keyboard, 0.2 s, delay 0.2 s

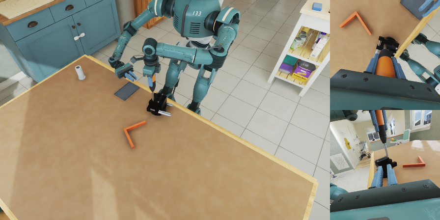R -187 878 969, 68 2 -74, -74 -1 -68, 13. L -65 764 823, 0 100 0, 29 0 96, 35. Base. Camera 1019, 0 77 64, 100 0 0

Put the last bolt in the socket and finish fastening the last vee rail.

L> f2 x10
